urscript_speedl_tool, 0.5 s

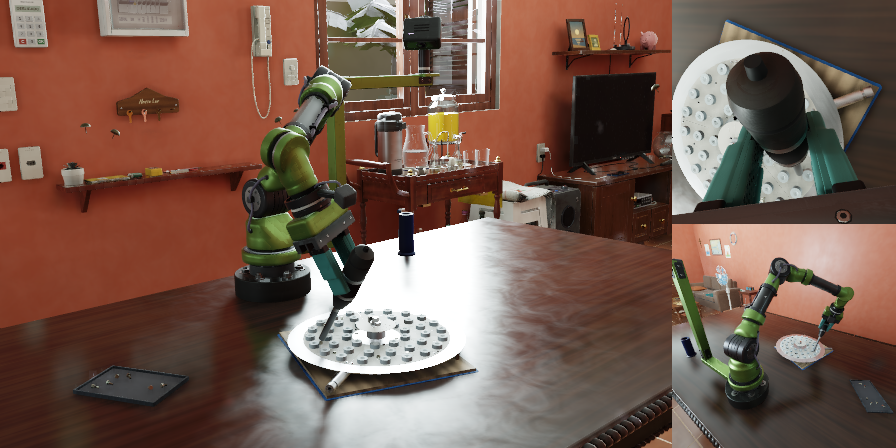R 8 307 1016, 40 92 2, -57 26 -78, 37. Camera 1228, -1 21 98, 100 3 0

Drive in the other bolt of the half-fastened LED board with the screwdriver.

speedl(in_tool([-0.004, -0.003, 0.007, 0.00, 0.00, 0.00]), a=5)
rq_move(255)
